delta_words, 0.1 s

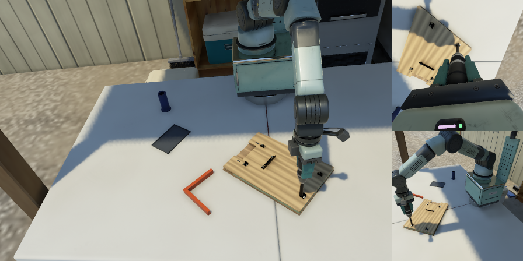R 195 737 594, 0 100 0, 7 0 -100, 36. Camera 1654, -11 67 74, 99 16 0

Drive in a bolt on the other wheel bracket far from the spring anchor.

R right 0 tipaway 0 close 36
